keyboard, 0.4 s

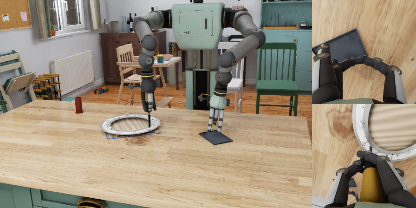R -48 498 1605, 3 100 -7, -24 8 97, 21, tips 0 -3 144, 23 -8 141, 0 36 147, -23 -10 140. L 256 574 1578, -18 98 6, 11 -4 99, 0, tips 0 9 129, 23 -87 142, 0 -5 131, -23 -78 145. Base. Camera 622, -1 28 96, 100 4 0

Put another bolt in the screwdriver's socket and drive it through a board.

R> d33 r24 w50 k8 q10 l8 x15 L> a26 r3 w54 i8 e11 j15 thumb 0 1 1 index 0 -2 -2 middle 0 -2 1 ring 0 -8 -5
